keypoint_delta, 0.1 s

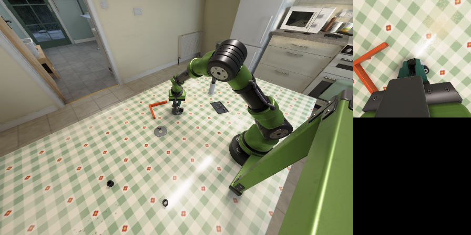R 1 502 599, -1 95 32, 100 -1 5, 20. Camera 547, 0 73 69, 100 0 0

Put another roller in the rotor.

R500501501520500501480500499
